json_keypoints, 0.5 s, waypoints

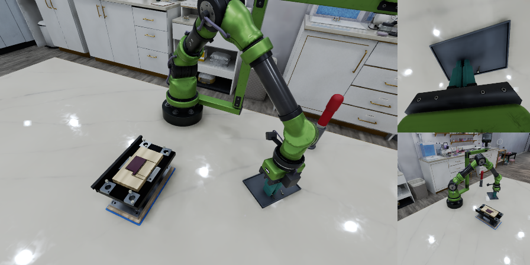R 229 394 15, 0 0 -100, -68 74 0, 6. Camera 607 294 500, -70 -25 -67, -38 92 6
{"arm": {"points": [229.2, 394.0, 135.1, 238.3, 384.7, 15.1, 220.7, 403.9, 15.1]}}

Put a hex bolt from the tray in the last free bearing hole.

{"arm": {"points": [267.8, 385.5, 187.9, 268.1, 362.4, 69.7, 253.6, 376.1, 68.7]}}
